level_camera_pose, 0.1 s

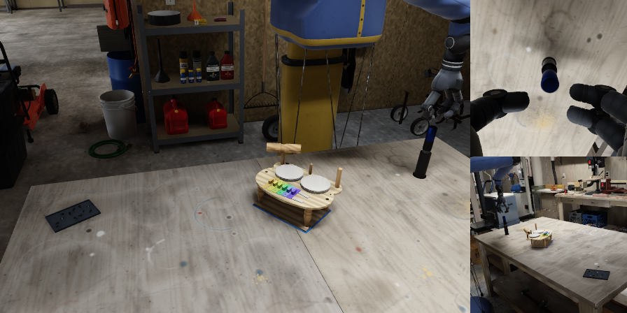R 706 550 1229, 0 100 0, 88 0 48, 46, tips 0 -34 158, 15 34 160, -15 34 160. Base. Camera 793, 0 50 87, 100 0 0
R677638557500600500588500548046t500500500i500500500m500500500 B500500500

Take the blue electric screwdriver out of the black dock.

R677639558500600500588500548046
